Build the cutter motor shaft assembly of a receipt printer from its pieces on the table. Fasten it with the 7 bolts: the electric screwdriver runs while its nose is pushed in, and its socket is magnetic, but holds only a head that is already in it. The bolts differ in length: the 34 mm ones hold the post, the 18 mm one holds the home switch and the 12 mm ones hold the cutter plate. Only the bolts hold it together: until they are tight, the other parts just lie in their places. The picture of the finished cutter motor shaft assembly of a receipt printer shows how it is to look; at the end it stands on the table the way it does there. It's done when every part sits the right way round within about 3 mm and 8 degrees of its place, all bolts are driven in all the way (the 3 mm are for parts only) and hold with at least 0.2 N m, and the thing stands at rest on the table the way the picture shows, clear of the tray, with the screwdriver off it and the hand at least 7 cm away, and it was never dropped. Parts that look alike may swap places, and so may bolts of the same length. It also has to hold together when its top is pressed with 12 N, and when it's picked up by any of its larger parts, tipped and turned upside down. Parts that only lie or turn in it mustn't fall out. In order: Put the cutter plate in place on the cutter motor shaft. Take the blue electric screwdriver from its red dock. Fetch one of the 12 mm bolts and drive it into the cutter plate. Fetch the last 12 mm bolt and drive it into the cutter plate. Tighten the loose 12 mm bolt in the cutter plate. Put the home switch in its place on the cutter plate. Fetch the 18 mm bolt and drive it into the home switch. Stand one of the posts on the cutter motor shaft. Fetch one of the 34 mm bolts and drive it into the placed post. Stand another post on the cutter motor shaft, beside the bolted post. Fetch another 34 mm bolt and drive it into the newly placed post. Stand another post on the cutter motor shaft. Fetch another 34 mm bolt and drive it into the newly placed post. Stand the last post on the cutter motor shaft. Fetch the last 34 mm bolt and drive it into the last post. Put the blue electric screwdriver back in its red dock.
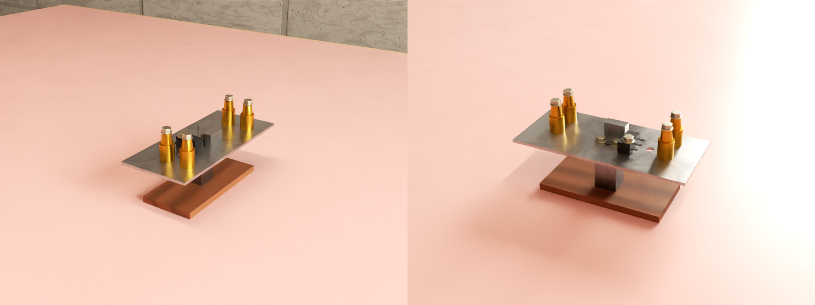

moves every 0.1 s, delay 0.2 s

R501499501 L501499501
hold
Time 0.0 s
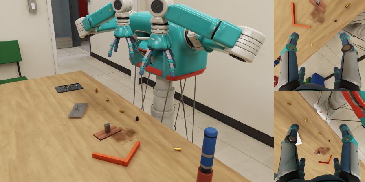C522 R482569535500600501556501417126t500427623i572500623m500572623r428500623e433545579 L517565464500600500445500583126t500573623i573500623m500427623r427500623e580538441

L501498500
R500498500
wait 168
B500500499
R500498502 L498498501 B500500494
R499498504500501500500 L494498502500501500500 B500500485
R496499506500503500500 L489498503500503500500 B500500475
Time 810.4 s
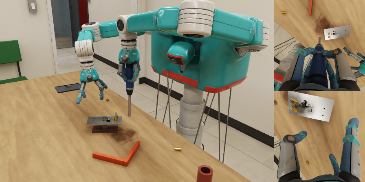C522 R448610506510599493416512553086t500450624i590500614m500550623r404500608e440552579 L491584483502600501420502440019t500514620i517500622m500482622r484500622e537518429

R491493531504500505500 L501514501
R494494522503500504500 L501506500
R498496514
R500496507501500501500
R500497503
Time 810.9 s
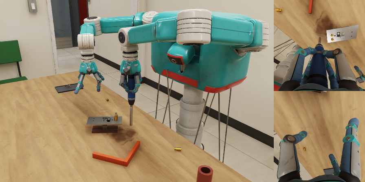C522 R443606522501600499415502553086t500450624i590500614m500550623r404500608e440546594 L492594483502600501420503440019t500514620i517500622m500482622r484500622e537524428

hold
hold
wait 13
L500499501
L500501501
L501502501
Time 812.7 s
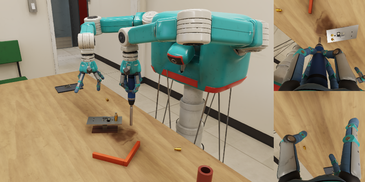C522 R442606523501600500415501553086t500450624i590500614m500550623r404500608e440546595 L492593483502600501420503440019t500514620i517500622m500482622r484500622e537524428

L501502500
L501502500
L500501501
L501501501
L501501501
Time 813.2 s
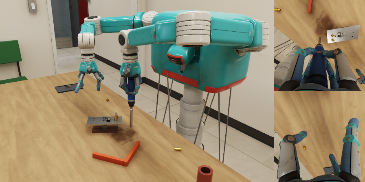C522 R442606523501600500415501553086t500450624i590500614m500550623r404500608e440546595 L492596483502600501420503440019t500514620i517500622m500482622r484500622e536525429

L501501500
L501501500
L501498501
hold
Lm500539464
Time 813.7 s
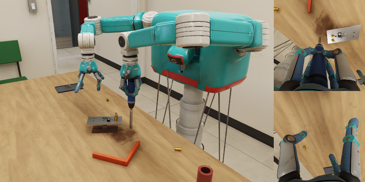C522 R442606524501600500415501553086t500450624i590500614m500550623r404500608e440546595 L492597483502600501420503440019t500514620i517500622m500482622r484500622e536526429

L501498500
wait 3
Lt500481488i470500480m500531478r531500478
Lt500494497i490500495m500510495r510500495
Lt500501500i501500500m500499500r499500500
Lt500502500i502500500m500498500r498500500
Li502500500m500498500r498500500
hold
L501500500
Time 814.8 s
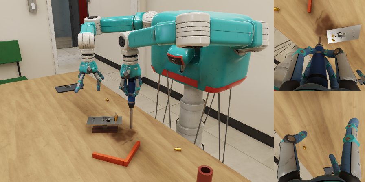C522 R442606523501600500415501553086t500450624i590500614m500550623r404500608e440546595 L492597483502600501420503440024t500516621i519500622m500479623r482500623e536526429

L501501500
L500502500500500501500
L500503500
L501504499500500501500
L501503499
L501503499499500501500m500502499
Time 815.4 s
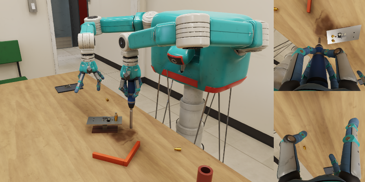C522 R442606524501600500415501553086t500450624i590500614m500550623r404500608e440546595 L491598483502600501420502440025t500517621i520500622m500478623r481500623e536527428

hold
Lm500503499
Lt500499499
hold
Li498500499m500504499
Lr502500499
hold
Lt500496499i489500496m500513495r513500494
Lt500485492i473500484m500529483r529500482
Lt500475483i461500469m500540468r539500467
Lt500475482i462500468m500540467r539500466
Li462500469r539500467
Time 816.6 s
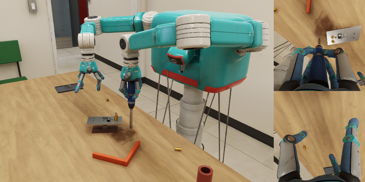C522 R442606524501600500415501553086t500450624i590500614m500550623r404500608e440546595 L492600482500600501420501440023t500516620i519500621m500479622r482500622e536527428

L501500500m500539468
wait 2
L501498500
L501493500
L501488500
L500484501
L500487501
L500492501
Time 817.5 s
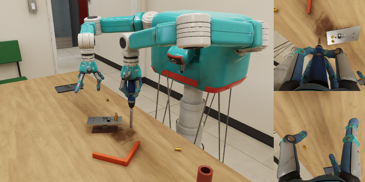C522 R442606523501600500415501553086t500450624i590500614m500550623r404500608e440546595 L492598482501600500420501440022t500515620i518500621m500480622r483500622e537526428

hold
hold
Lr538500468
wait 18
Lt500476482
hold
hold
hold
hold
hold
hold
hold
hold
hold
Lr538500469
Rt500499500i505500496m500501500
Rt500494501m500506501
Rt500486501m500514501
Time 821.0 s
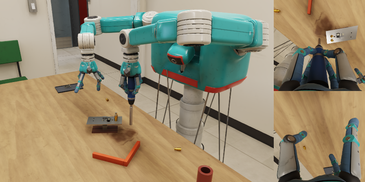C522 R442606523501600500415501553086t500450624i590500614m500550623r404500608e440546595 L491595482500600500420500440022t500515620i518500621m500480622r483500622e537525428

Rt500481500i503500497m500520500
Rt500483499i503500497m500518499
hold
hold
hold
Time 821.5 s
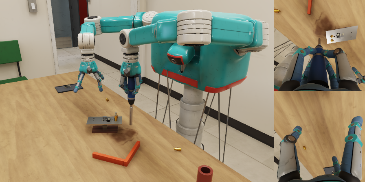C522 R442606523501600500415501553123t500431624i594500611m500568624r404500608e440546595 L491595482500600500420500440022t500515620i518500621m500480622r483500622e537525428

hold
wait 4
Rt500504500m500496500 L501497499
R502499502500498500500t500512500m500488500 L504494494
R503500505500496500500m500488500 L507490487
R505502508500494500500t500510499m500489499 L512485477t500475481
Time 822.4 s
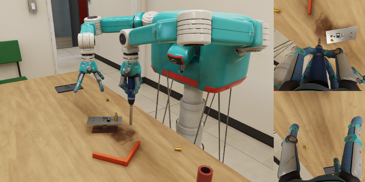C522 R442606523501600500415501553126t500428624i594500611m500572623r404500608e440546595 L491595482500600500420500440022t500515620i518500621m500480622r483500622e537525428

R506503509500491500500t500507499m500489499 L517482468
R507505512500488500500t500506500m500489500 L520480462
R508506515500486500500t500505500m500488500 L522478460
R509507518500485500500t500506500m500487500 L521477459
R510507520500483500500t500507500m500488500 L520477459
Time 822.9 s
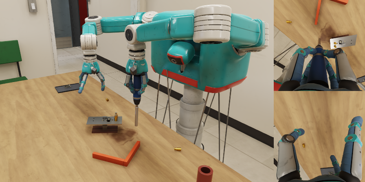C522 R445608528501600500408501540097t500443623i594500611m500554623r404500608e441546599 L498588468500600500420500440022t500515620i518500621m500480622r483500622e548520417

R511508520500482500500t500508500m500488500 L520479458
R510508520500482500500t500508500m500488500 L520479459r538501469
R511508520500482500500t500508500i502500498m500488500 L521478459r538501469
R511508520500482500500t500508500m500488500 L522477459r538501469
R511508520500482500500t500512500m500488500 L522477459r538501469
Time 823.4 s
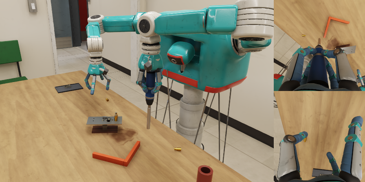C522 R450614538501600501400501509070t500453623i594500611m500537623r404500608e443546608 L509577444500600500420500440022t500515620i518500621m500480622r483500622e569516404

R510508519500482500500t500512500m500489500 L521478460r538501469e536492494
R509509518500484500500t500512500m500495500 L518480465r538501469
R508509517500486500500t500512500m500496500 L515483470r538501469
R508508515500488500500t500507500m500496499 L510487479r538501469
R507507512500490500500t500511495i501500499m500480491r501500501 L507491487r538501469
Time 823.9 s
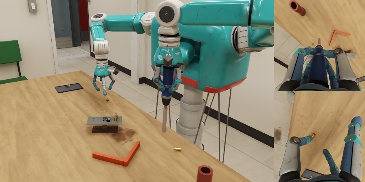C522 R455619548501600501403501476039t500469623i593500611m500522623r404500608e447545617 L520567423500600501420501440022t500515620i518500621m500480622r483500622e589512399

R504506508500493500500t500521488i499500501m500468479r503500503 L503494494r538501469
R503506505500496500500t500522487i496500503m500469478r505500504
R502505503500498500500t500512494i495500504m500485490r505500504
R501503501t500491507i504500497m500521512r498500498 L501498501
Ri506500495r496500497
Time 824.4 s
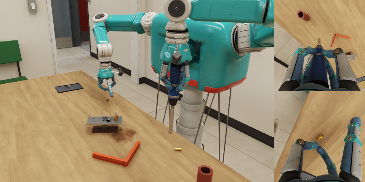C522 R458624553501600501408501460000t500490616i592500613m500498611r406500610e448546621 L523564416500600500420500440022t500515620i518500621m500480622r483500622e593512398

Rt500491506i504500496r496500497
Ri503500497
Ri503500497
Ri502500498
Ri502500498 Lr538501470
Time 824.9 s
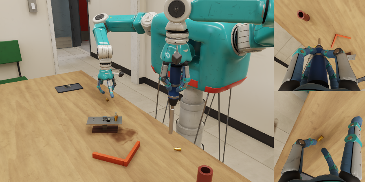C522 R458625553501600501409501460024t500481623i593500612m500518623r404500609e448546620 L523564416500600500420500440022t500515620i518500621m500480622r483500622e593512398

Ri502500498m500501500 Lr538501470
Ri502500498 Li463501470r538501470
Ri502500498 Li463501469r538501469
Li463501469r538501469
Li463501469r538501469
Lr538501469
Ri504500497 Li463501470
Li463501470r538501470
Li463501470r538501470
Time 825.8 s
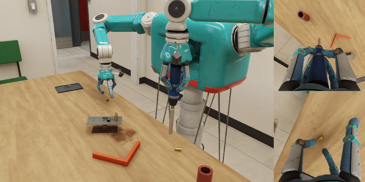C522 R458625553501600501408501460026t500480623i590500614m500520623r404500609e448546620 L523564416500600500420500440022t500515620i518500621m500480622r483500622e593512398

Ri503500497 Li463501470r538501470
Ri503500497 Li463501470
Ri503500497 Li463501469m500539467r538501469
R501500500i502500498 Li463501469r538501469
R501507499 Li463501470
R502515497499500500500 Li463501470
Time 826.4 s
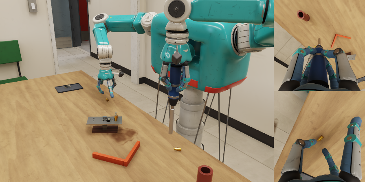C522 R458625553501600501408501460026t500480623i593500612m500520623r404500609e448546620 L523564416500600500420500440022t500515620i518500621m500480622r483500622e593512398

R502519497i502500498e498511494 Li463501470r538501470
R502518498i502500498 Li463501470r538501470
R501513499i502500498 Li463501470r538501470
R501507500 Li463501470
R500502500 Li463501470
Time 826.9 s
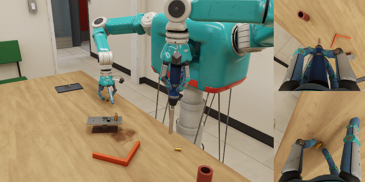C522 R458634552501600500408501460026t500480623i591500613m500520623r404500609e448551618 L523564416500600500420500440022t500515620i518500621m500480622r483500622e593512398

Li463501470
R500500500 Li463501470
Li463501470
Li463501470
Li463501470r538501470
R500500501m500500501 Li463501470r538501470
Rt500501500 Li463501470r538501470
Li463501470r538501470
Rm500501501 Li463501470r538501470
Li463501470r538501470
Li463501470r538501470
Li463501470r538501470
Li463501470r538501470
Li463501470r538501470
Li463501470r538501470
R500500501 Li463501470r538501470
Rt500506500i506500495m500495500 Li463501470r538501470
Rt500505500 Li463501470r538501470
R500499501t500505500m500495500 Li463501470r538501470
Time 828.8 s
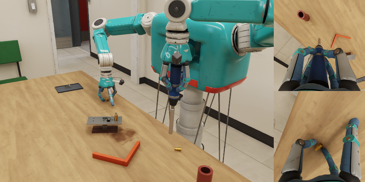C522 R458635552501600500408501460026t500480623i590500614m500519623r404500609e448553618 L523564416500600500420500440022t500515620i518500621m500480622r483500622e593512398

Rt500505500m500494500 Li463501470r538501470
Rt500505500m500494500 Li463501470r538501470
Rt500505500i501500499m500494500 Li463501470r538501470
Rt500503498m500494497 Li463501470r538501470
Rt500506496i498500502m500488494r505500504 Li463501470r538501470
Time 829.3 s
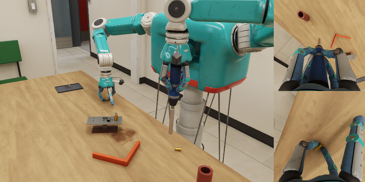C522 R458635552500600500408500460014t500488623i596500609m500515624r404500609e448552618 L523564416500600500420500440022t500515620i518500621m500480622r483500622e593512398

Rt500506497i495500504 Li463501470r538501469
Ri494500505m500491496r505500504 Lt500475480i463501470r538501469
Ri494500504m500492497r505500504 Li463501470r538501469
Ri495500504r505500504 Li463501470r538501470
Rr506500504 Li463501470r538501470
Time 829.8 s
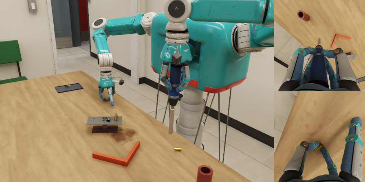C522 R458635552501600500408501460008t500490623i592500613m500512623r408500612e448553618 L523564416500600500420500440022t500515620i518500621m500480622r483500622e593512398

Rt500506497i495500503r506500504 Li463501470r538501470
Ri498500501r505500503 Li463501470r538501470
Rr505500503 Li463501470r538501470
Ri498500501r504500502 Li463501470r538501470
Ri496500502r504500502 Li463501470r538501470
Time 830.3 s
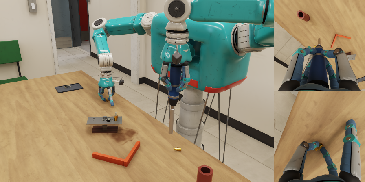C522 R458635552501600500408501460008t500490623i584500618m500512623r416500617e448553618 L523564416500600500420500440022t500515620i518500621m500480622r483500622e593512398

Li463501470r538501470
Ri497500502 Li463501470r538501470
Ri497500502 Li463501470r538501470
Li463501470r538501470
Ri499500500 Li463501470r538501470
Li463501470r538501469
Li463501470r538501469
R501493500i499500500 Li463501470m501539467r538501469
R501486500i499500500 Li463501470m501539467r538501469
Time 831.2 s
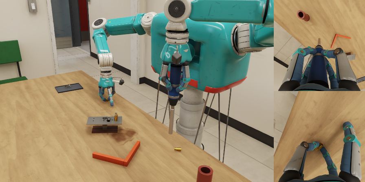C522 R458635552501600500408501460008t500490623i579500620m500512623r420500620e448553618 L523564416500600500420500440022t500515620i518500621m500480622r483500622e593512398

R500484500 Li463501470m501539467r538501469
R500486501 Li463501470m501539467r538501469
R500491501 Li463501470m501539467r538501469
Li463501470m501539467r538501469
Li463501470m501539467r538501469
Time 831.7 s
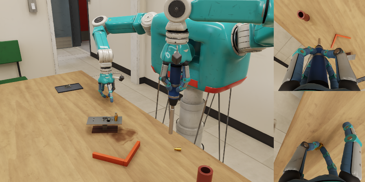C522 R458630552501600500408501460008t500491623i578500620m500512624r420500620e448549618 L523564416500600500420500440022t500515620i518500621m500480622r483500622e593512398

Li463501470m501539467r538501469
Li463501470m501539467r538501469
Li463501470m501539467r538501469 B500500501
R500498498 L504497499i463501470m501539467r538501469 B500500511
R499498490500497500500 L512497497500498500500i463501470m501539467r538501469 B500500528
R499497480500495500500 L523497493500495500500i463501470m501539467r538501469 B500501545
R500498476500494500500 L528498492500493500500i463501470m501539467r538501469 B500502554
R502498479500495500500 L524498494501495500500i463501470m501539467r538501469 B500503554
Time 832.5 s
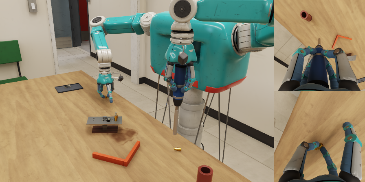C522 R457629547501600500411501455008t500491623i578500620m500512624r420500620e444550613 L529564414500600500423500437022t500515620i518500621m500480622r483500622e600512400

R503499489 L513498497i463501470m501539467r538501469 B500505546
R502499502500501500500 L498497499500501500500i463501470m501539467r538501469 B500507530
R500499515500504500500 L483497500499504500500i463501470m501539467r538501469
R500499521500506500500 L476497502499506500500i463501470m501540467r538501469
R501498519499505500500 L480496503500505500500i463501470m501539467r538501469
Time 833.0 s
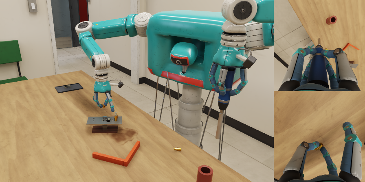C522 R457629521501600501423501436008t500491623i578500620m500512624r420500620e430553585 L557564408500600501439501421022t500515620i518500621m500480622r483500622e630512410

R501498512500503500500 L489497502500503500500i463501470m501539467r538501469
R501498506m500493496 L495498501i463501470m501539467r538501469
L498498500i463501470m501540467r538501469
Li463501470m501540467r538501469
Rm500493497 L500497501i463501470m501539467r538501469
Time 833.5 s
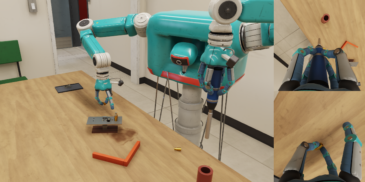C522 R457629529501600501419501441008t500491623i578500620m500512623r420500620e431551592 L549564409500600501434501425022t500515620i518500621m500480622r483500622e622513409

R500498501 Li463501470m501539467r538501469
Li463501470m501539467r538501469
R501499500 Li463501470m501540467r538501469 B500500500
Rt500506497 L501498501i463501470m501540467r538501469
Rm500492496 Li463501470m501539467r538501469
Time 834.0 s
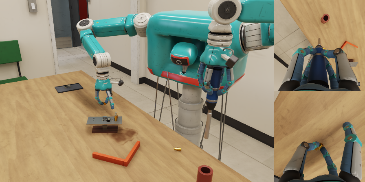C522 R457629529501600501419501441008t500491623i578500620m500512624r420500620e431551592 L549564409500600501434501425022t500515620i518500621m500480622r483500622e622513409

Li463501470m501539467r538501469
R500499501 L499498500i463501470m501540467r538501469
Li463501470m501540467r538501469
Li463501470m501540467r538501469
Li463501470m501539467r538501469
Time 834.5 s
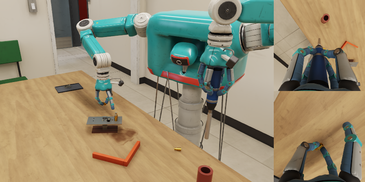C522 R457630529501600501419501441007t500491623i578500620m500512624r420500620e431551592 L549564409500600501434501425022t500515620i518500621m500480622r483500622e622513409

Li463501470m501540467r538501469
Li463501470m501540467r538501469
Li463501470m501540467r538501469
Li463501470m501540467r538501469
Li463501470m501540467r538501469
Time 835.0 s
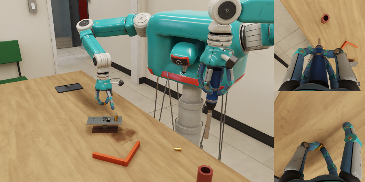C522 R457630529501600501419501441007t500491623i578500620m500512624r420500620e431551592 L549564409500600501434501425022t500515620i518500621m500480622r483500622e622513409

Li463501470m501540467r538501469
R500496501 Li463501470m501540467r538501469
R500489501 Li463501470m501540467r538501469
R501481500 Li463501470m501540467r538501469
R505471494500499500500 Li463501470m501540467r538501469
R509465485500497500500 Li463501470m501540467r538501469
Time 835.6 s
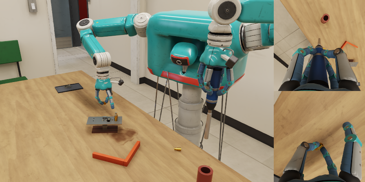C522 R457628529501600501419501441007t500491623i578500620m500512624r420500620e431550592 L549564409500600501434501425022t500515620i518500621m500480622r483500622e622513409

R515469473500494500500 Li463501470m501540467r538501469
R521478462500492500500 Li463501470m501540467r538501469
R524488457500492500500 Li463501470m501540467r538501469
R524494456500492500500 Li463501470m501540467r538501469
R524497456500491500500e506509445 Li463501470m501540467r538501469
